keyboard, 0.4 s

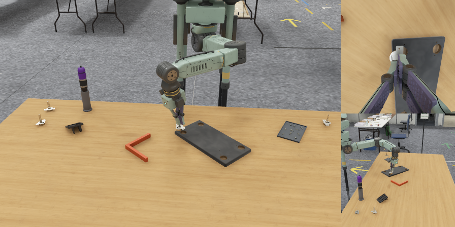R 29 700 1161, 18 97 15, 77 -24 59, 0. Base. Camera 788, 0 50 87, 100 1 0

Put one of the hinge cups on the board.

> d1 f7
